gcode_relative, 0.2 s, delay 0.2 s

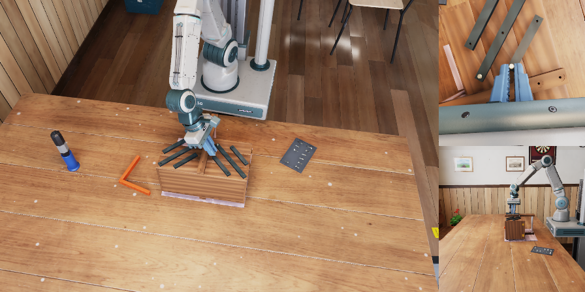R 493 70 978, 5 42 -91, 99 -17 -2, 6. Base. Camera 1179 246 1937, -59 -13 -80, -22 98 0

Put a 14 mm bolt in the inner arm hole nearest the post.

G91 G1 X1.1 Y0.1 Z-4.8 A0.0 B0.0 C0.0 S0.0
